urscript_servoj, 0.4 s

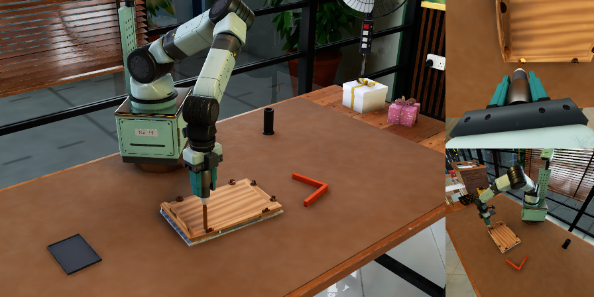R joints 20 57 -57 105 -120 -55 116, 245 -443 167, 0 0 -100, 66 75 0, 37. Camera 485 -1601 875, -14 88 -45, 99 15 -2
servoj([0.3515, 0.9945, -0.9998, 1.8325, -2.0990, -0.9512, 2.0200])
rq_move(154)

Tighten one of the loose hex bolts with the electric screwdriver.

servoj([0.3485, 0.9973, -0.9991, 1.8271, -2.0984, -0.9534, 2.0259])
rq_move(180)
